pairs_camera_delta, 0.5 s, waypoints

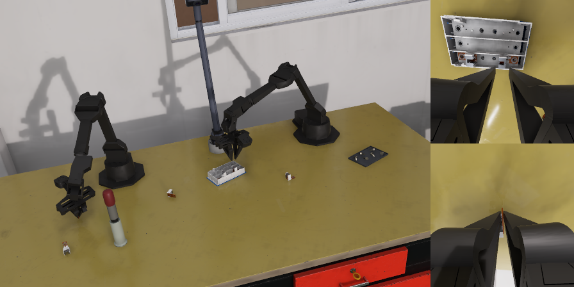R -541 280 1798, -18 70 69, -66 43 -61, 3. L 78 60 1942, 9 87 49, 82 -34 46, 18. Camera 1095, -10 -87 -49

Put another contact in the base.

R: position x=-4 y=-27 z=-15 rotation rx=-0.3 ry=+0.0 rz=+0.4 grip=-3 | L: grip=+1
